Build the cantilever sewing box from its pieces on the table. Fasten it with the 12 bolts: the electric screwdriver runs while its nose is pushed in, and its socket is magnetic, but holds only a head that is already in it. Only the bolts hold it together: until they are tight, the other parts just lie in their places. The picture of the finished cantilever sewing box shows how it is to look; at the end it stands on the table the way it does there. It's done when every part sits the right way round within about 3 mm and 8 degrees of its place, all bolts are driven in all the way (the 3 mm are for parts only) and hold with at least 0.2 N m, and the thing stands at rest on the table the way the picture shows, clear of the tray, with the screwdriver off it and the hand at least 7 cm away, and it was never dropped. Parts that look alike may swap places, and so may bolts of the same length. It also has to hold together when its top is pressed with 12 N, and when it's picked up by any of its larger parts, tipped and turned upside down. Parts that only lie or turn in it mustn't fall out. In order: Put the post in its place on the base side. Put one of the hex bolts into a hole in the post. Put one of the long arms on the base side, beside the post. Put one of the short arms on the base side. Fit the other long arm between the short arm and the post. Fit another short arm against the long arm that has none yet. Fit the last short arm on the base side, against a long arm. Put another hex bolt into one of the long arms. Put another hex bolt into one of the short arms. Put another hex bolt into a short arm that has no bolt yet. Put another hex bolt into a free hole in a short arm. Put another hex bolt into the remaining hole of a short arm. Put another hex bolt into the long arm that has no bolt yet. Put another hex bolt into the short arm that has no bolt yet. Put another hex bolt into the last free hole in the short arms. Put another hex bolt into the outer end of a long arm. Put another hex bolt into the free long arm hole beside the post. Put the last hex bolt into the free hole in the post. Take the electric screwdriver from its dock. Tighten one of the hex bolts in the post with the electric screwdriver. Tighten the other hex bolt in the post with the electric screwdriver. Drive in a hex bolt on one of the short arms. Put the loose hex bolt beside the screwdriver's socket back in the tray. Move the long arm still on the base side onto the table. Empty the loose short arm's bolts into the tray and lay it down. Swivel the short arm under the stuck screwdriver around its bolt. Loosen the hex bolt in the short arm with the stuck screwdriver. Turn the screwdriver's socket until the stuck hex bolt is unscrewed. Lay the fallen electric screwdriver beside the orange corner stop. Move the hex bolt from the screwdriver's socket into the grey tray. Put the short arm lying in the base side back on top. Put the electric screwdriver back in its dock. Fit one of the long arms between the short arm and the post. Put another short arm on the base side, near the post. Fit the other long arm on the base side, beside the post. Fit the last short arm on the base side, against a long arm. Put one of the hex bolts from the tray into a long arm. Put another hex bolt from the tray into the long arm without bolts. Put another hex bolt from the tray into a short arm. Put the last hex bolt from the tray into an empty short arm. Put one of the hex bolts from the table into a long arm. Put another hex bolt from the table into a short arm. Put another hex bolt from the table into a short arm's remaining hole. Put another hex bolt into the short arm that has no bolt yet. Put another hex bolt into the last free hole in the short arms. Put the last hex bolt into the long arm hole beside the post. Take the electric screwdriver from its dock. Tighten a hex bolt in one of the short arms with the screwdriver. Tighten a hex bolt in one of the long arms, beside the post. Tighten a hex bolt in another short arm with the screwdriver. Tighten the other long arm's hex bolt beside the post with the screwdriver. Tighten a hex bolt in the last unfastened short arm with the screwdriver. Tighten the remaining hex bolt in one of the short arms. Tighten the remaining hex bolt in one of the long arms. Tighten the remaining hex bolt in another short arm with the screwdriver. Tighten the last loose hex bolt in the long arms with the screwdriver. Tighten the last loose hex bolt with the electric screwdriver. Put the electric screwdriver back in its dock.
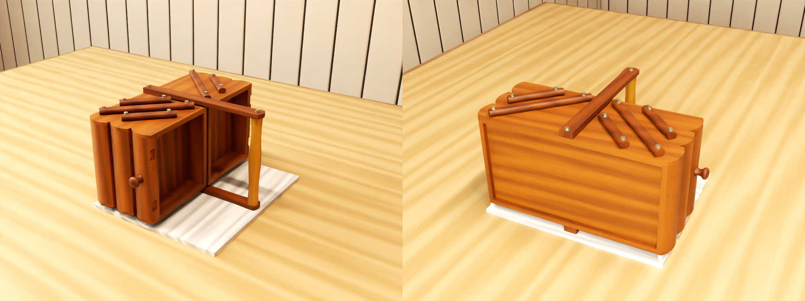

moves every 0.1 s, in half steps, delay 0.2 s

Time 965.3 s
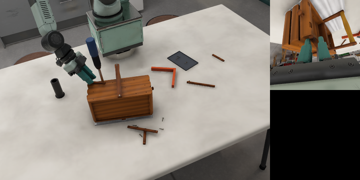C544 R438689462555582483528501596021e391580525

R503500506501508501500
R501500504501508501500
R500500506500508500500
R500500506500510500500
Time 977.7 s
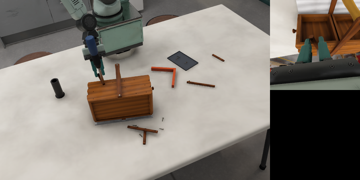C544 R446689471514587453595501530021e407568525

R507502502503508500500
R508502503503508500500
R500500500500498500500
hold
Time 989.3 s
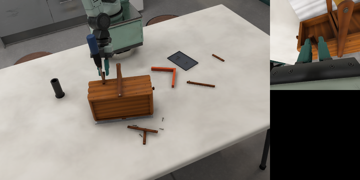C544 R450690472497591459600501495020e435560519

hold
hold
hold
hold
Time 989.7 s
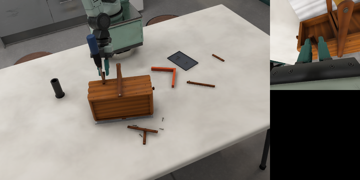C544 R450690472497591459600501495020e435560519

hold
hold
hold
hold
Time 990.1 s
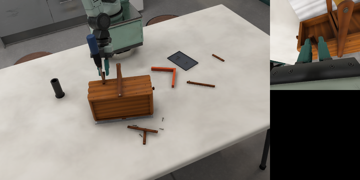C544 R450690472497591459600501495020e435560519

hold
hold
hold
hold
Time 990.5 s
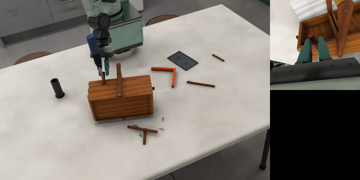C544 R450690472497591459600501495020e435560519

hold
hold
hold
hold
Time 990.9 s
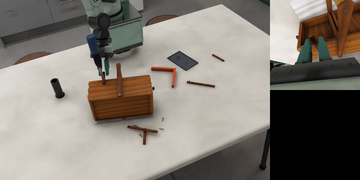C544 R450690472497591459600501495020e435560519

hold
hold
hold
hold
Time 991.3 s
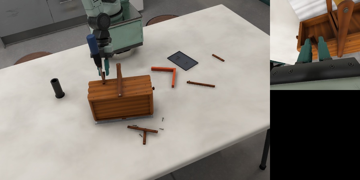C544 R450690472497591459600501495020e435560519

hold
hold
hold
hold
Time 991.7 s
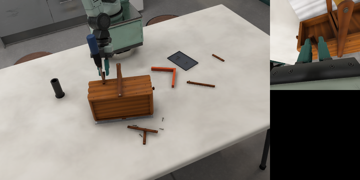C544 R450690472497591459600501495020e435560519

hold
hold
hold
hold
